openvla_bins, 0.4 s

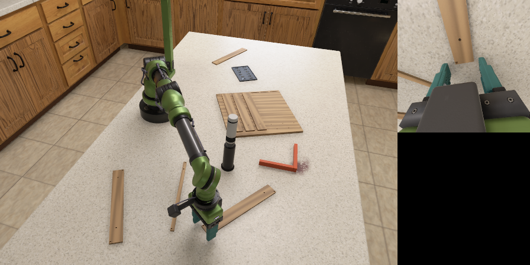R 16 271 825, -1 75 66, 57 54 -62, 56. Camera 772, 1 -75 -66

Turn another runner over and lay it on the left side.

129 133 132 128 128 128 153
